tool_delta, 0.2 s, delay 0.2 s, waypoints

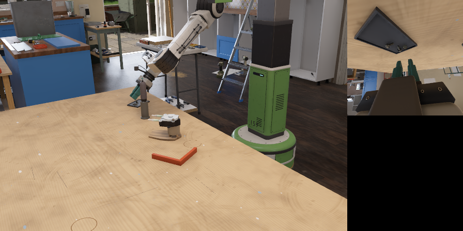R -246 587 1856, -64 71 -31, 48 5 -88, 18. Base. Camera 645, -1 36 93, 100 4 0

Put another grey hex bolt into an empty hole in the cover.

R517505504498498506500 B500501500
